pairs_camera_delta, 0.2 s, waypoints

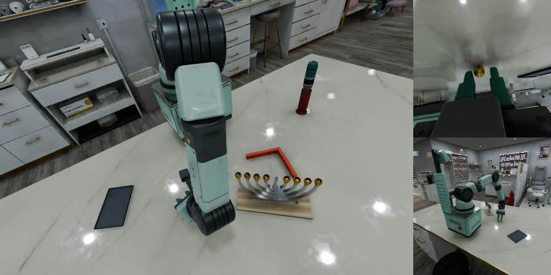R -71 199 604, -38 17 91, -74 54 -41, 27. Camera 1330, -15 -72 -68

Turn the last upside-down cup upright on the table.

position x=+1 y=-2 z=-6 rotation rx=-12.9 ry=+9.8 rz=-7.5
